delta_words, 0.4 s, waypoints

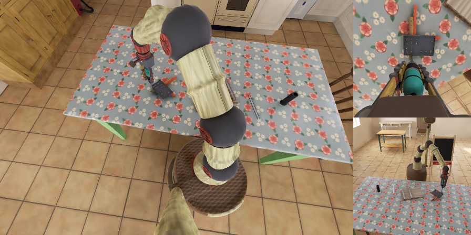R -170 697 580, -3 100 -3, 72 0 -69, 34. Base. Camera 1622, 0 92 40, 100 0 0

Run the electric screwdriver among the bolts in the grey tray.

R right 2 up 9 away 2 cw 1 close 34 B500499500
